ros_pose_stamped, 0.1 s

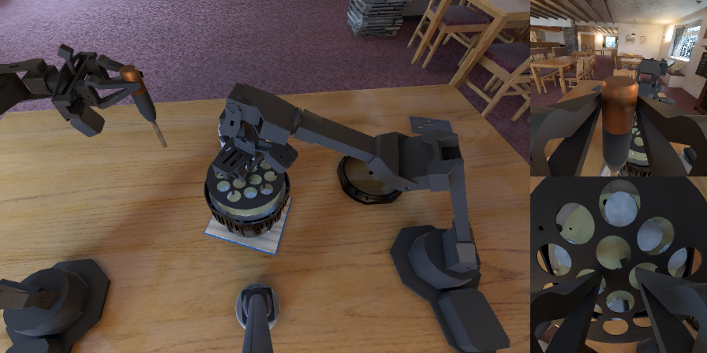R 254 2 203, 0 0 -100, 77 -64 0, 34. L 330 184 406, 3 -100 -6, -100 -3 -1, 31. Head -6 54. Camera -87 -8 659, 59 -6 -81, -10 -99 0
right_pose: {position: {x: 0.2541, y: 0.0016, z: 0.2033}, orientation: {x: -0.904, y: -0.427, z: -0.001, w: 0.001}}
right_gripper: {position: 0.0344}
left_pose: {position: {x: 0.3301, y: 0.1836, z: 0.4059}, orientation: {x: 0.520, y: -0.511, z: 0.492, w: 0.476}}
left_gripper: {position: 0.0306}
head: {pan: -0.104, tilt: 0.942}

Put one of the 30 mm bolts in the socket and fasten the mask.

right_pose: {position: {x: 0.2542, y: 0.0016, z: 0.2007}, orientation: {x: -0.904, y: -0.427, z: 0.000, w: 0.000}}
right_gripper: {position: 0.0322}
left_pose: {position: {x: 0.3301, y: 0.1836, z: 0.4059}, orientation: {x: 0.520, y: -0.511, z: 0.493, w: 0.475}}
left_gripper: {position: 0.0257}
